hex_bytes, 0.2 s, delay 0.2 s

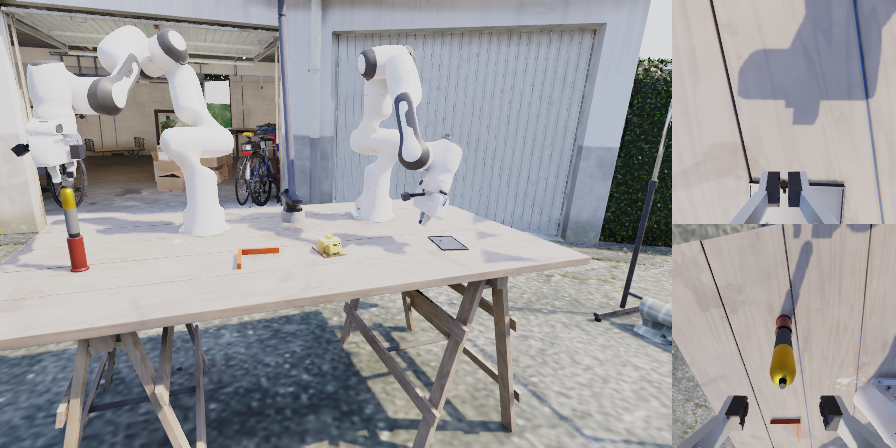R -725 177 1035, 0 100 -1, -18 1 98, 60. L 311 358 1301, -29 96 -6, -16 1 99, 6. Camera 448, 1 28 96, 100 -2 0

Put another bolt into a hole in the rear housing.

800800800800800800400A298618EB8A09FE73CFF9
